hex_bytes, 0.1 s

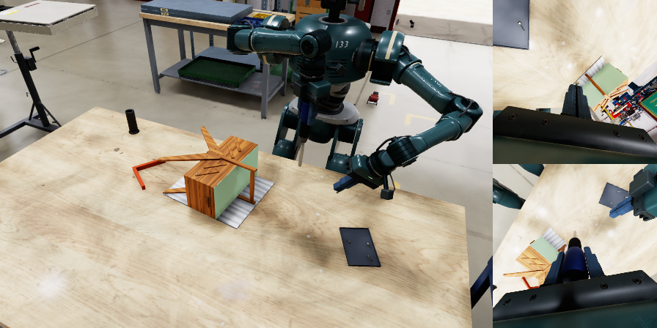R 176 490 855, 1 100 1, 50 0 -86, 35. L 277 660 750, -57 78 25, -82 -56 -10, 2. Base. Camera 860, 1 61 79, 100 -1 0

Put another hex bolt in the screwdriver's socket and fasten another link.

800800800800800800FD67D981E7F87B67EE8D7FFE800800800
